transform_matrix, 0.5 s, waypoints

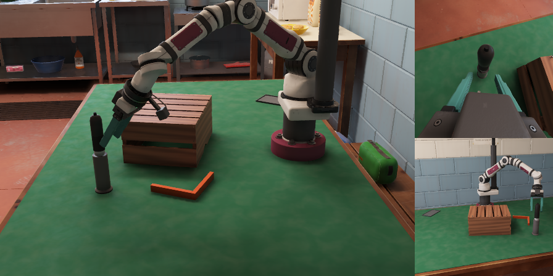R 543 235 920, 51 -24 -83, -42 -91 0, 52. Camera 329 1348 1376, -3 -92 -39, -100 4 -2
matrix: 0.755 -0.416 0.506 0.543 -0.343 -0.909 -0.236 0.235 0.559 0.005 -0.829 0.920; gripper: 0.052

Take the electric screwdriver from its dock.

matrix: 0.751 -0.416 0.513 0.589 -0.344 -0.909 -0.233 0.216 0.563 -0.002 -0.826 0.892; gripper: 0.046
